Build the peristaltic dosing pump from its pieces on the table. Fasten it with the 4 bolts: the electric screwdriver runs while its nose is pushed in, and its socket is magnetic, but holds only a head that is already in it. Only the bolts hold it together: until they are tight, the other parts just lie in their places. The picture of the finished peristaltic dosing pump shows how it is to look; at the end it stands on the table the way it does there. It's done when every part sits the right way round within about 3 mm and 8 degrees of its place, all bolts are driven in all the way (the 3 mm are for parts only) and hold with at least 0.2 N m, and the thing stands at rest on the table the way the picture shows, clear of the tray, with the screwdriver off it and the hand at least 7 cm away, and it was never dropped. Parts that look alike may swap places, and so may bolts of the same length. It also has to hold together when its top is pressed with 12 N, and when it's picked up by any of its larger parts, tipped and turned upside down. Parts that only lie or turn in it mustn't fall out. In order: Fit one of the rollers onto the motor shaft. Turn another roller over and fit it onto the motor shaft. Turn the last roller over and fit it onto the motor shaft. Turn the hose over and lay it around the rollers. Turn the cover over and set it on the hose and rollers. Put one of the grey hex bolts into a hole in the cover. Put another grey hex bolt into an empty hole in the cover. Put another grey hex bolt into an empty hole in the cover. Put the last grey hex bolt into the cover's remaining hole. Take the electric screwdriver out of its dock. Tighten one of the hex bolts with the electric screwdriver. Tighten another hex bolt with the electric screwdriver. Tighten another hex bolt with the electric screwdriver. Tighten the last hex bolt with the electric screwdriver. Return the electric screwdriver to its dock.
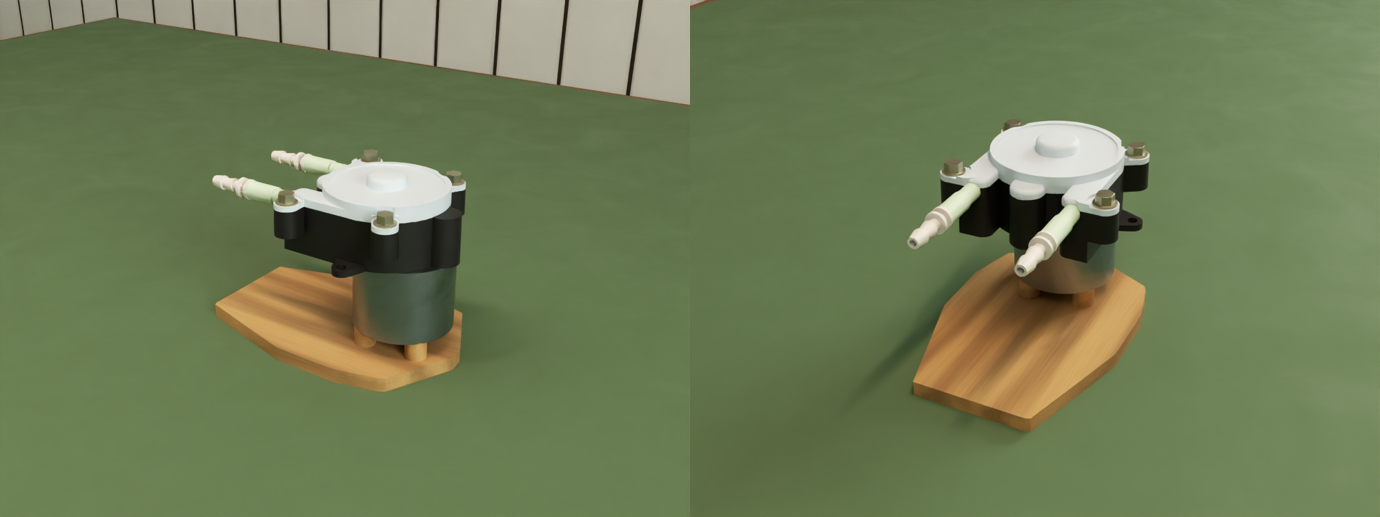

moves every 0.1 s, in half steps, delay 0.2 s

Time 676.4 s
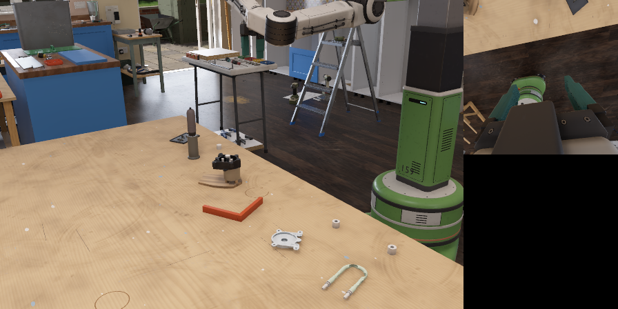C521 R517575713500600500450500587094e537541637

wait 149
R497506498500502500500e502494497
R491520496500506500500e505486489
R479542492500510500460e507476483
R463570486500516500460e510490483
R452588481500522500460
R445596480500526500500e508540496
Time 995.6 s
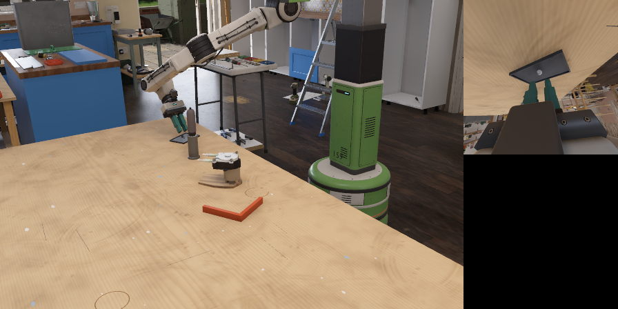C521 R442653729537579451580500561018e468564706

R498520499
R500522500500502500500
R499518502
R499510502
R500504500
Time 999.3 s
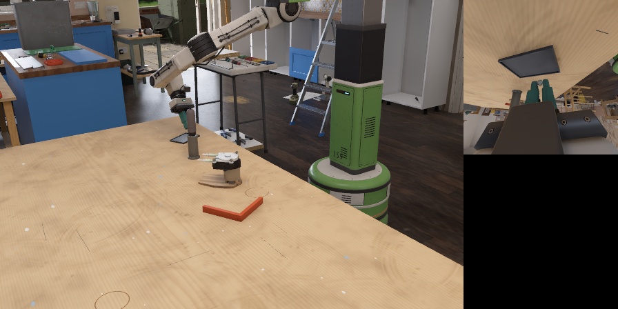C521 R450649732530581449566521572011e470562700

R569444500486458544500e500448473
R559446490487458545500e498444476
R541448478490458545500e503448472
R515458462491458543500
R485466449492460541500
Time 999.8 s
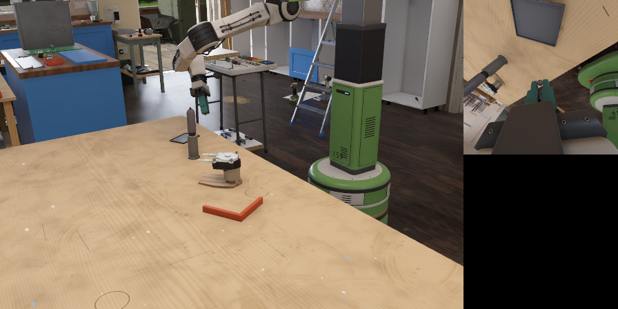C521 R468635733515583446522550584011e471550691

R472478450494466535500
R475490460496478526500
R484496474498488516500
hold
hold
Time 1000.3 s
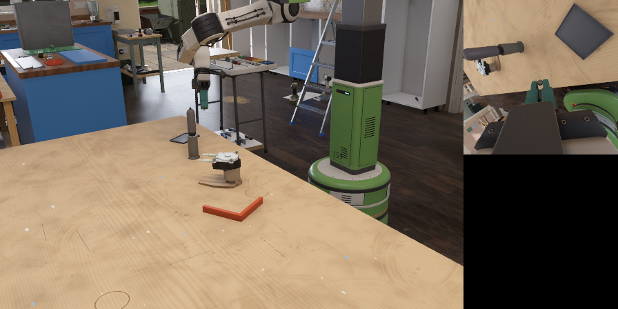C521 R466627723505583445479555581011e476543681

hold
hold
hold
B500503500
B500511500
B500520500
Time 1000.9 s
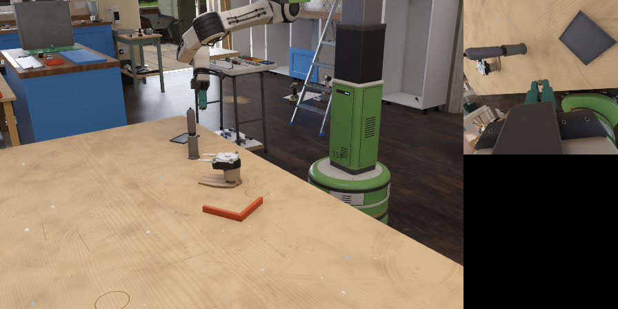C521 R465627721503583444474554580011e477542680

B499529500
B499537500
R501498498 B500544500
B500550500
B499554500
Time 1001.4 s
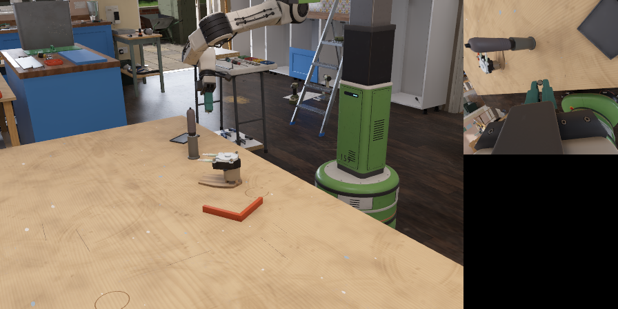C521 R473627707503583444474554580011e484542669

B499557500
B499558500
B499556500
B499553500
B499549500
